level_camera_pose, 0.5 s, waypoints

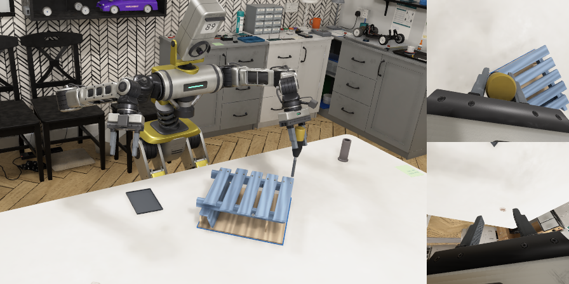R -239 691 1352, 0 84 -54, 99 -6 -9, 60. L 356 689 1499, 26 90 -35, -81 1 -59, 36. Base. Camera 944, 3 42 90, 100 -7 0
R440673588500584446599494491060 L589672625526590465419501441036 B500500500

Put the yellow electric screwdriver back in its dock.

L616667662534590472436500423026
